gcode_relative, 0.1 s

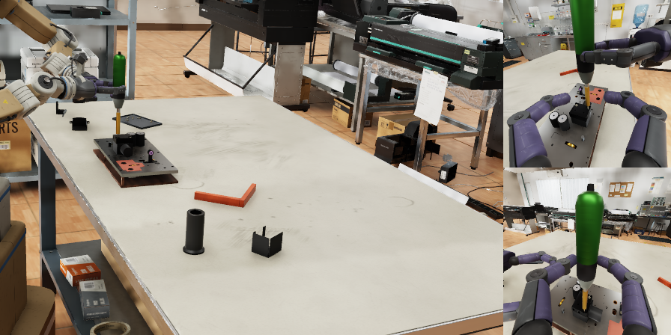R 473 -41 992, 71 70 -9, 71 -71 0, 27, tips 0 -22 145, 0 21 146. L 436 5 945, 69 -70 -18, -71 -70 0, 47, tips 0 32 130, 0 -31 131. Base. Camera 765 -1979 1457, 5 94 -33, 100 -2 8

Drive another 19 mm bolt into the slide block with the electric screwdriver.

T1 G91 G1 X0.1 Y0.2 Z-2.1 A0.0 B0.0 C0.0 S12.0
T2 G91 G1 X0.0 Y0.0 Z0.0 A0.0 B0.0 C0.0 S46.6
